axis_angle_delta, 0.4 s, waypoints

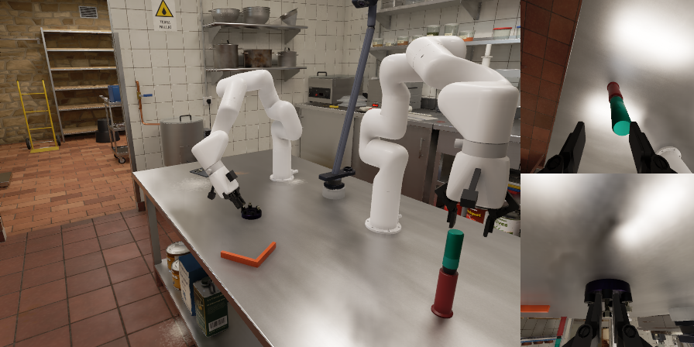R 454 -65 53, -37 48 -79, -80 -60 1, 13. L 303 737 254, 0 0 -100, 34 -94 0, 56. Camera 1022 1076 584, -48 -82 -31, -86 51 -2

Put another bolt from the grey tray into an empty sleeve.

right position: -0.1 0.0 -0.3; rotation: -0.49 -0.87 -0.07 0.1; gripper: 0.0
